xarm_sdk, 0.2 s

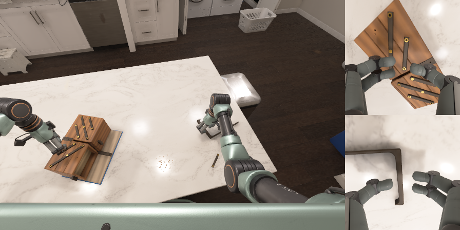R 531 -189 38, -5 7 -100, -50 86 9, 30, tips 0 -24 129, 12 24 130, -12 23 130. L 375 475 179, -9 -8 -99, 75 65 -12, 23, tips 0 21 130, 12 -19 130, -12 -19 131. Base. Head 0 56. Camera 124 2 785, 56 0 -83, 0 -100 0
right.set_servo_cartesian([531.2, -188.7, 37.7, 175.1, -0.2, -150.1])
right.set_gripper_position(204)
right.move_thumb(0.0, -24.0, 128.6)
right.move_index(11.5, 23.7, 130.2)
right.move_middle(-11.5, 23.2, 130.2)
left.set_servo_cartesian([375.1, 474.7, 179.1, -173.2, 0.3, 130.8])
left.set_gripper_position(153)
left.move_thumb(0.0, 20.7, 129.7)
left.move_index(11.5, -19.1, 130.4)
left.move_middle(-11.5, -19.1, 130.5)
base.move(0.0, 0.0, 0.0)
head.move(0.1, 56.0)

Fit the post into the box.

right.set_servo_cartesian([532.2, -190.1, 33.8, 175.1, -0.1, -150.1])
right.set_gripper_position(46)
right.move_thumb(0.0, -9.3, 122.0)
right.move_index(11.5, 11.0, 125.1)
right.move_middle(-11.5, 10.6, 125.1)
left.set_servo_cartesian([375.1, 474.8, 179.1, -173.2, 0.2, 130.8])
left.move_thumb(0.0, 20.9, 129.8)
left.move_index(11.5, -18.8, 130.3)
left.move_middle(-11.5, -19.0, 130.5)
base.move(0.0, -0.1, 0.0)
head.move(0.1, 56.1)
